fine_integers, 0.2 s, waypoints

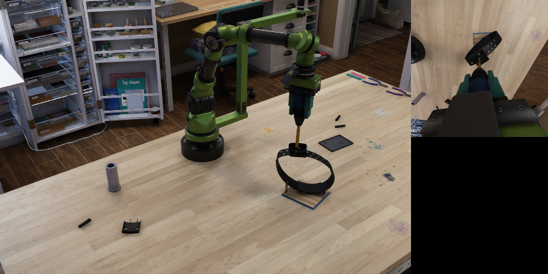R 422 84 1085, -1 0 -100, 92 39 -1, 38. Camera 1307 -844 1757, -72 47 -52, 56 83 -3
42207,8368,108509,-17281,-26167,50,3775

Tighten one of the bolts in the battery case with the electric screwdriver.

42265,8274,107809,-17229,-26087,33,2776
